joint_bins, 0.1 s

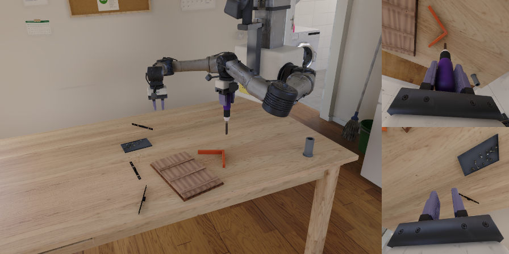R joints 83 53 -76 108 88 -99 -5, 498 -273 208, 0 0 -100, 87 -50 0, 28. L joints 94 26 -75 129 104 -101 16, 337 57 285, 0 0 -100, -100 -2 0, 35. Torso joints 417. Base. Camera 1215 966 763, -54 -73 -43, -79 61 -4

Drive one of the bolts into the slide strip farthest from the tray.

128 128 128 127 128 128 128 76 128 128 128 128 128 128 127 4 128 128 128 127
